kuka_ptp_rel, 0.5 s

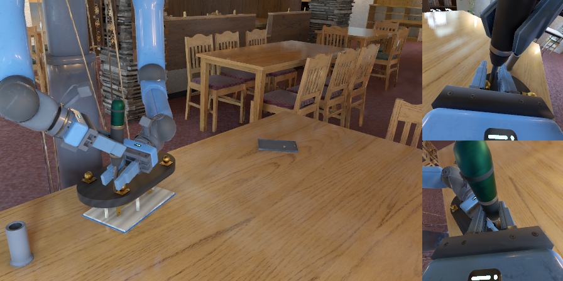R joints 9 14 95 58 -103 107, 527 -102 224, 9 82 -56, 99 -14 -5, 30. L joints -23 4 80 71 -39 106, 529 -117 141, 46 -85 -27, -86 -50 9, 28. Torso joints 724. Base. Camera 1291 -403 573, -74 55 -38, 58 81 3

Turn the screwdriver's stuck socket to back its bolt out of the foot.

R: GRIP(20.3)
L: PTP_REL {A1 2.73, A2 -3.73, A3 5.79, A4 -1.60, A5 -3.26, A6 1.69}
L: GRIP(42.8)
